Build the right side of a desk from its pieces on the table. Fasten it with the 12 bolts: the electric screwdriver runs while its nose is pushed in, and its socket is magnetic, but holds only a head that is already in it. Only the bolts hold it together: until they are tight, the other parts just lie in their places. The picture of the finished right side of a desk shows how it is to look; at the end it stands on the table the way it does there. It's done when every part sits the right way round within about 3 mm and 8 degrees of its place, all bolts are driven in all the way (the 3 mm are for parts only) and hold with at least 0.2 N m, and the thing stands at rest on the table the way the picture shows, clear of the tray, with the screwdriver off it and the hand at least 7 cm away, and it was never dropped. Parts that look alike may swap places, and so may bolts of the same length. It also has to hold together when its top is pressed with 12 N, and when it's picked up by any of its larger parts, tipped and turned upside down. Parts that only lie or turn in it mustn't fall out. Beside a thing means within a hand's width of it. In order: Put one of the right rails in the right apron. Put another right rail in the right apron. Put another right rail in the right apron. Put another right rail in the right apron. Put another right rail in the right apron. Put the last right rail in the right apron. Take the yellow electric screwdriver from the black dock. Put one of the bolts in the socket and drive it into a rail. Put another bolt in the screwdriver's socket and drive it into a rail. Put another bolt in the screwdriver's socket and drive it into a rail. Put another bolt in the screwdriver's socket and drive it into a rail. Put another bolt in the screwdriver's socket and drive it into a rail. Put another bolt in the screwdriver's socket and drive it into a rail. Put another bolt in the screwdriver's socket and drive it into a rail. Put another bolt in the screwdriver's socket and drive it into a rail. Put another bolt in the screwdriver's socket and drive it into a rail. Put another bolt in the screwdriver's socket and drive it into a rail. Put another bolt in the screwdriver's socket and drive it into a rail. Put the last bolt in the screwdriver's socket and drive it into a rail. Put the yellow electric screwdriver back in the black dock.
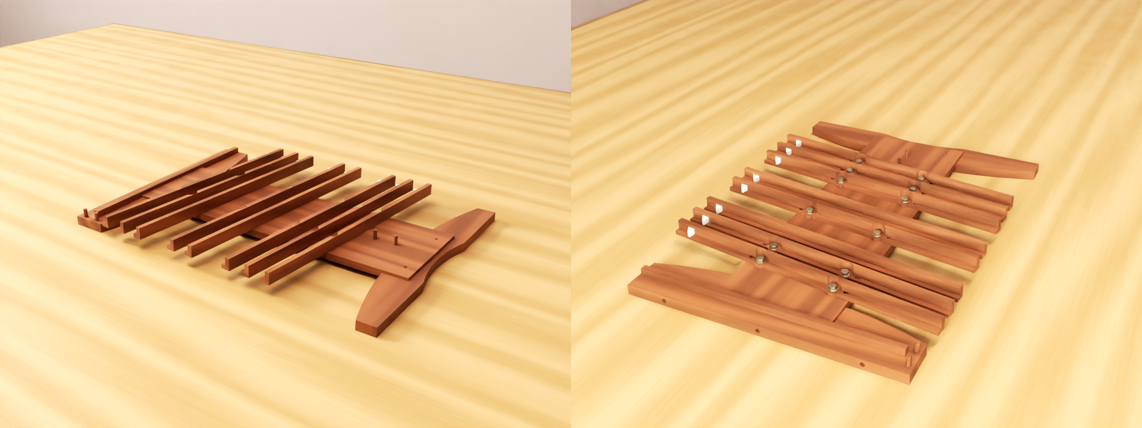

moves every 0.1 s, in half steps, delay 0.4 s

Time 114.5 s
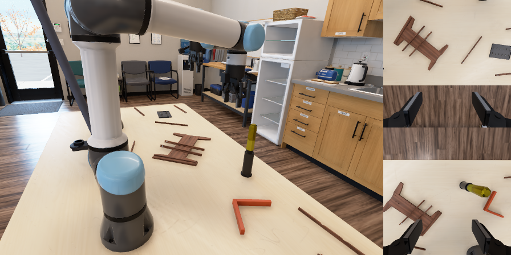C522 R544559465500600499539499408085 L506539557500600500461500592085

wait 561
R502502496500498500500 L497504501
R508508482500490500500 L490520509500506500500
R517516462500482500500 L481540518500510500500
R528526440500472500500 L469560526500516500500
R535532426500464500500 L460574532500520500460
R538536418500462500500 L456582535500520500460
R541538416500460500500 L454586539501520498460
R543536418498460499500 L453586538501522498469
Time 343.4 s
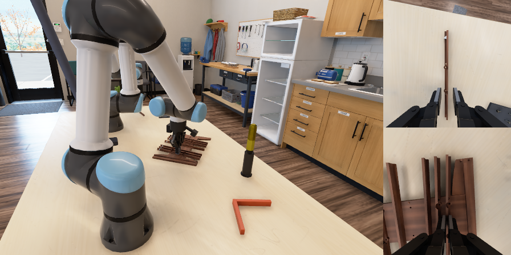C522 R488623480500600500461500408003 L402617648500600500584500554022

L510520482
L506518492
L503516497
L500510500
L500504500
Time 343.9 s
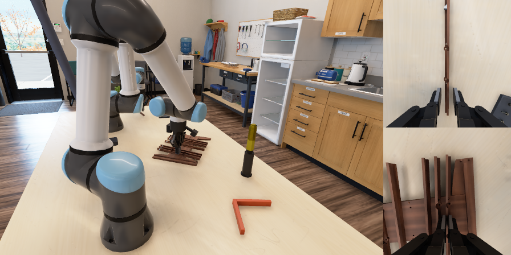C522 R488623480500600500462500408003 L407623639500600500584500554022

hold
hold
hold
hold
L500500500500500500486
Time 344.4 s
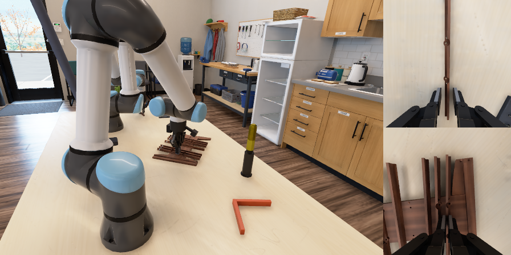C522 R488623480500600500461500408003 L408626638500600500584500554022

hold
hold
hold
hold
hold
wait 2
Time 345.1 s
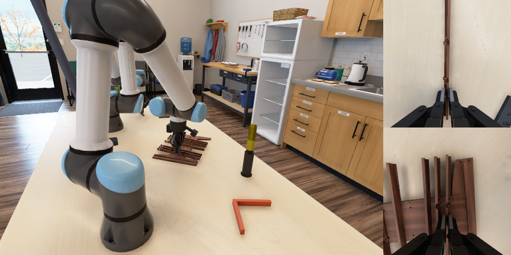C522 R488623480500600500461500408003 L408626638500600500584500554006

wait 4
L500500500500500500516
hold
hold
hold
L500492500
L499476502
L499462502
L500458500
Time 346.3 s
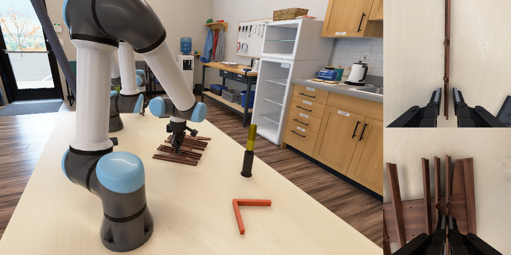C522 R488623480500600500461500408003 L408626638500600500584500554022

L500462500
L500474500
L498486499
L500494500
hold
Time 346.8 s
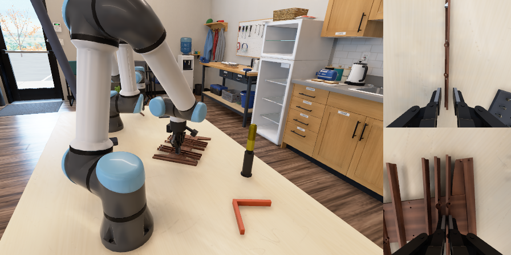C522 R488623480500600500461500408003 L408619638500600500584500554022

hold
hold
hold
hold
hold
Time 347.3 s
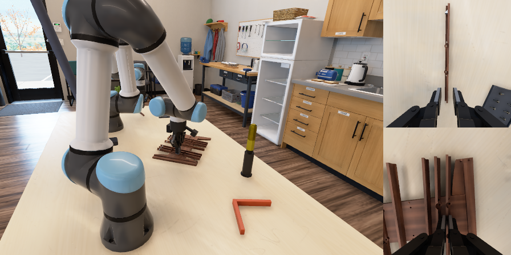C522 R488623480500600500461500408003 L408616638500600500584500554022

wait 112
L497500501
L493506512
L487514525500502500500
L479520532
L477520533
L478520534
L478520534
L484520526
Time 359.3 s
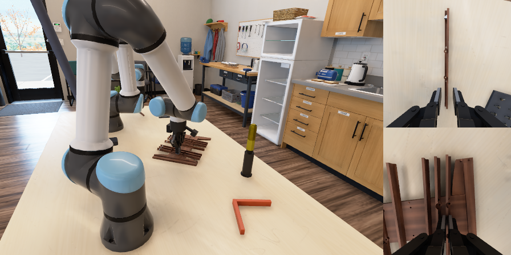C522 R488623480500600500461500408003 L406618641500600500585500553022

L491518516502502501500
L498516505
L499516502
hold
hold
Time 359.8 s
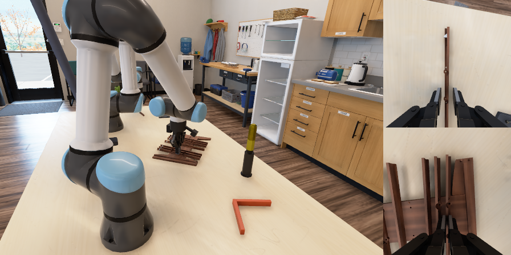C522 R488623480500600500461500408003 L401623649500600500585500553022

hold
hold
hold
hold
L500500500500500500484
hold
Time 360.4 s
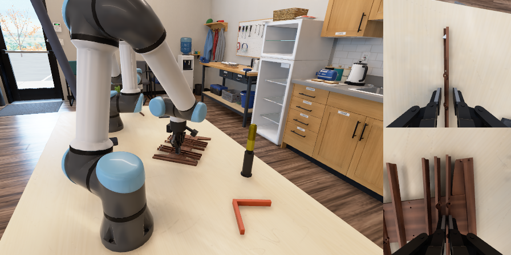C522 R488623480500600500461500408003 L400626650500600500585500553022

hold
hold
hold
L500500500500500500497
hold
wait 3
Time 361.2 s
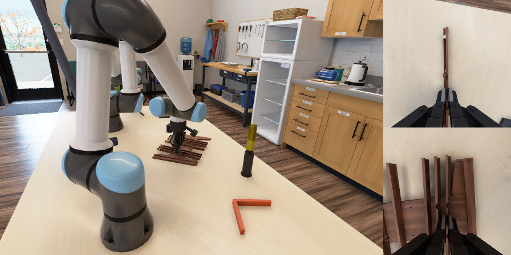C522 R488623480500600500461500408003 L400626650500600500585500553004

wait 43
R500502500500500500503
hold
R500498500
R498486499
R501470498 L500494500
R505450498 L500476500
R516438494499496502500 L502458496
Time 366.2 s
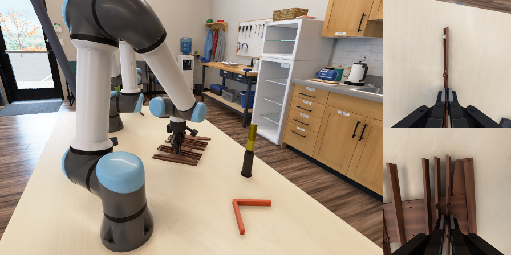C522 R488623480500600500461500408008 L400626650500600500585500553003

R540434485500488500500 L506444492
R562436473498480499500 L514444478498498499500
R573438469498478499500 L529460454498494499500
R577440468500478500540 L542476429500490500500
R575442468500476500540 L550490417500490500500
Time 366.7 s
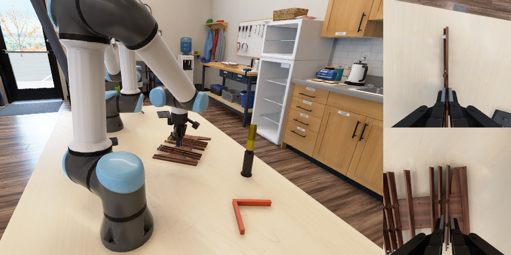C522 R491611479500600501464500407008 L401619649500600500585500553003

R575444468498476499528 L552496411500490500500
R576444466497478501500 L555500410497490501500
R577442464497478501500 L555500410498490499500
R579440465498478499500 L551502413498490499500
R579440465499476497500 L550502415498490499500
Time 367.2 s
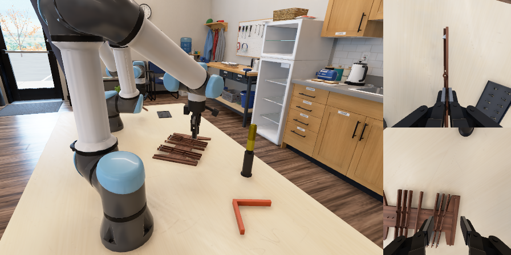C522 R510595470500600501484501401050 L411611633500600501581499559003

R577442464498476499500 L553502414498490499500
R577442464498478499500 L556500411498490499500
R578444467500478500500 L556498413498490499500
R579442469500478500500 L556498413498490499500
R576444470498478499500 L556498413498490499500
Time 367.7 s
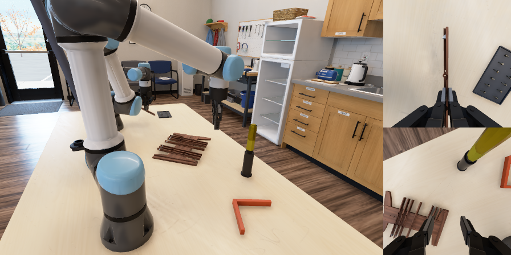C522 R531579460500600500506500400050 L425611609500600501575499566003

R573444469498478499500 L554498412496490498500
R568448469498480499500 L555496410497490497500
R557462475500484500500 L555498410499490497500
R541488481500488500500 L555498410498490499500
R525510487500492500500 L553500410496490498500
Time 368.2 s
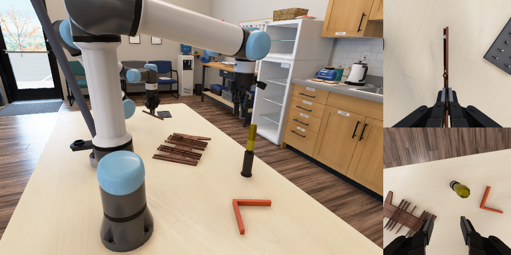C522 R552563452500600500527500404050 L440611585499600501568500573003

R512522492 L555500409496490498500
R501520498 L555500410496490498500
L556500413498490499500
R500502500 L557500409498490499500
L557502409497490497500
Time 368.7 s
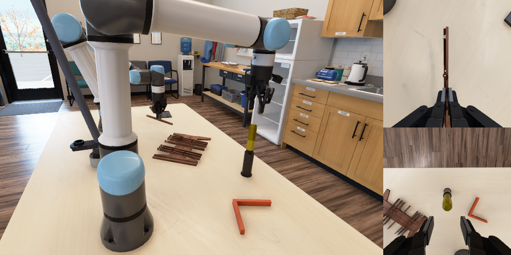C522 R564558446499600500539501408050 L454610561500600501561499579003

L557502409497490497500
L556500411496490498500
L556500411498490499500
L556502413498490499500
L554502412496488498500
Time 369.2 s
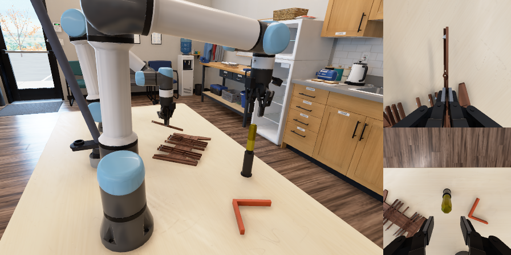C522 R564560446500600500539500408050 L469610537500600501553499585003

L555500415496488498500
L554502417498490499500
L547510429498492499500
L536522444496494498500
L521536468
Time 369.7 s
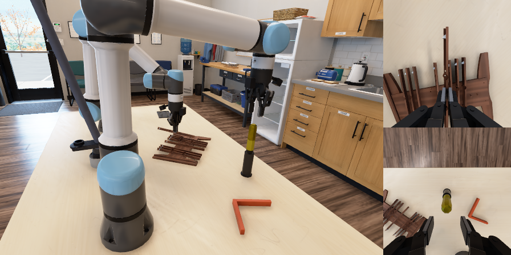C522 R564560446500600500539500408050 L484610513500600501544499590003

L510544487
L503538497
L502524501
L502512501
hold
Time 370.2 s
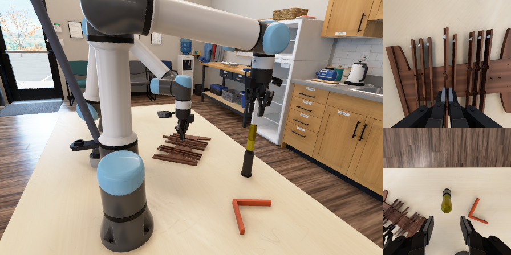C522 R564560446500600500539500408050 L493615498500600500539500592003

L500500500
hold
hold
hold
hold
hold
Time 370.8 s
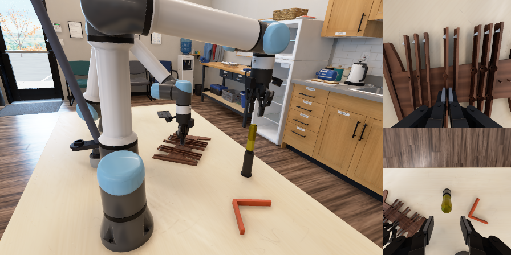C522 R564560446500600500539500408050 L493620498500600500539500592003

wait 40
L500502500
L500504500
hold
L500502500
L500502500
L500504500
L500504500
L500506500
hold
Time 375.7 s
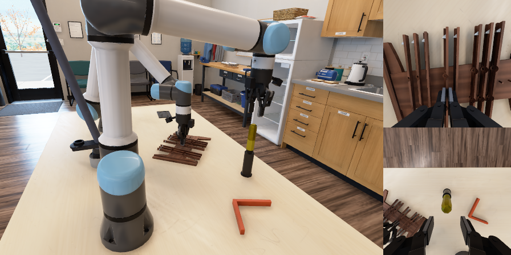C522 R564560446500600500539500408050 L493620498500600500539500592003

L500504500
L500504500
L500506500
L500506500
L499506502
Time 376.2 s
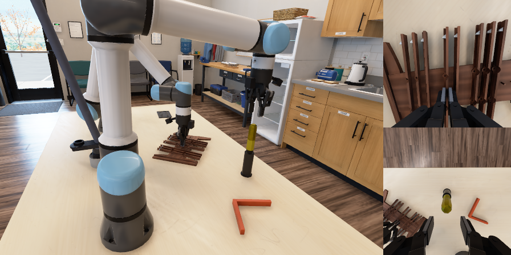C522 R564560446500600500539500408050 L493621498500600500539500592003

L499504502
L500504500
hold
hold
hold
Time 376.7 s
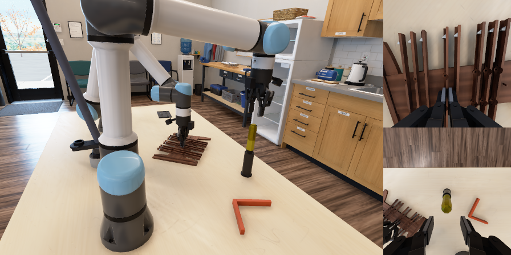C522 R564560446500600500539500408050 L493623498500600500539500592003

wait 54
L498504499500500500503
hold
R500504500 L498500499
R501522503 L500486500
R501542503 L502470501
R501558503500502500500 L499454506
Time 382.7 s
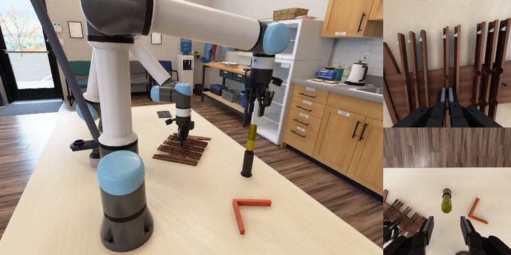C522 R564560446500600500539500408050 L493623498500600500539500592009

R502564501 L496448518500496500500
R500564500 L489462550502486501500
R498558499 L480482581502478501500
R498552499 L477492592499474502500
R500546500 L478494595499474502500
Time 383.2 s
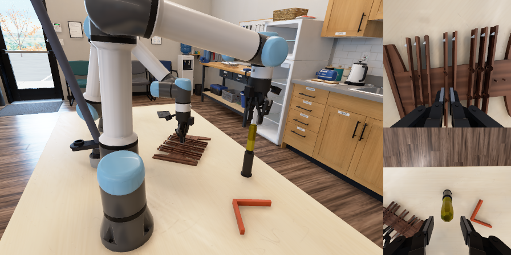C522 R564570446499600500538500407050 L493616499501600499539500592008

R499534502 L479494598502474501500
R499520502 L478494595502476501506
R500510500 L477494597502476501500
L476494599502474501500
R500500500 L477496597502474501500
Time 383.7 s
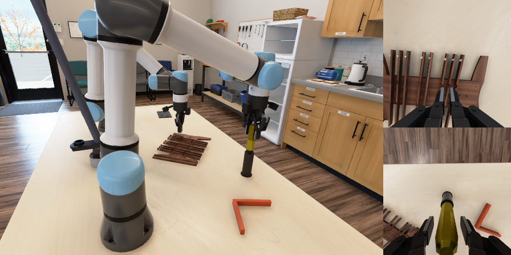C522 R564584446499600500538501407050 L488611522500600499518501598008

L476496599502476501500
L475494601502476501500
L476494599502474501500
L474494600502474501500
L474494598502474501500
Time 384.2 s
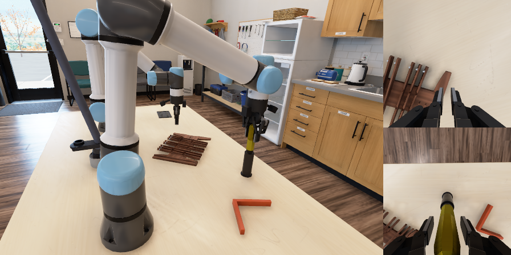C522 R564586446500600500538501407050 L481610548501600499495501600014

L476494599502474501500
L478496600501476503500
L478494600502476501500
L478494600502474501500
L479494598504474502500
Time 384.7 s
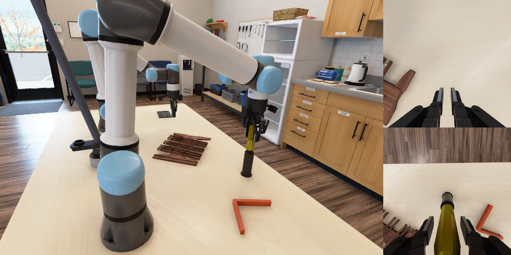C522 R564586446500600500538501407050 L474608575501600499471501596014

L478496595502474501500
L477496597502474501500
L476496599502476501500
L476498599502476501500
L477498597502474501500
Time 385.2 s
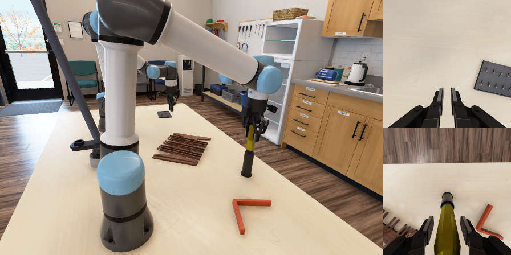C522 R564586446500600500538500407050 L468607602500600499450501586014

L478496589502476501500
L482496582502480501500
L485496570502482501500
L488496558502484501500
L491498546502488501500
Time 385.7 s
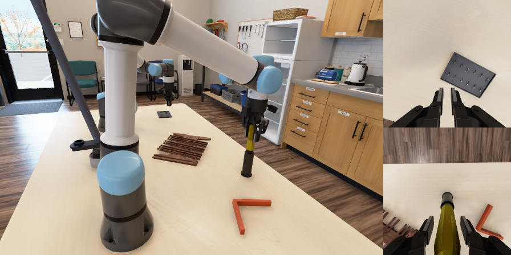C522 R564586446500600500538500407050 L461606628501600499430501572014

L492498534502492501500
L496498518
hold
hold
hold
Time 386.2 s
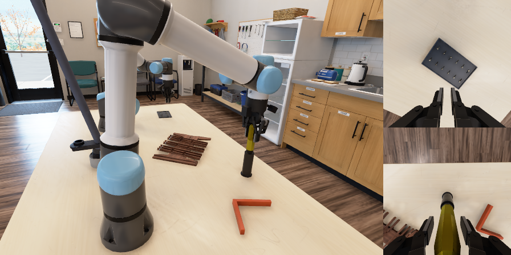C522 R564586446500600500538500407050 L458605644500600500421500561014

R500500500500502500460
R500500500500502500460
R500500500500500500460
hold
hold
R500500500500500500460
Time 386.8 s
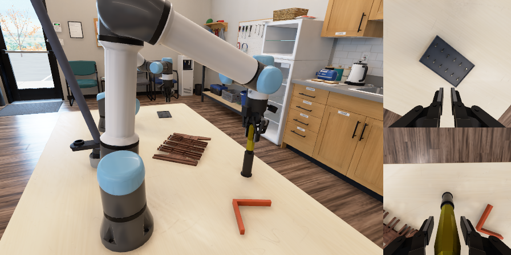C522 R564586446500600500537500407050 L457605646500600500420500560014

R499500502500500500490
R499500502500500500490
R500500500500500500490
hold
hold
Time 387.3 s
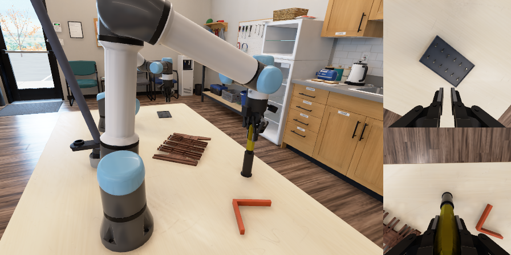C522 R564586446500600500537500407029 L457605646500600500420500560014

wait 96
L496502494501510498500
L489508486501522494495
L480514476502538490500
L474518469506552487500
L470520465508560486500
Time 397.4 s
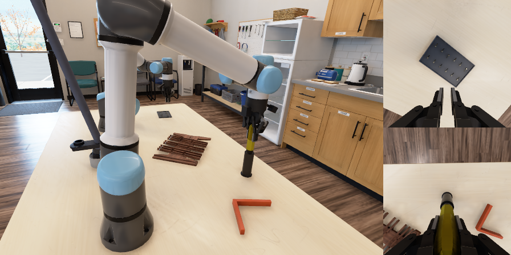C522 R564586446500600500537500407029 L457605646500600500420500560014

L469524462510562487500
L474528469509552489500
L483532479508536492500
L493540486504522495500
L502544495
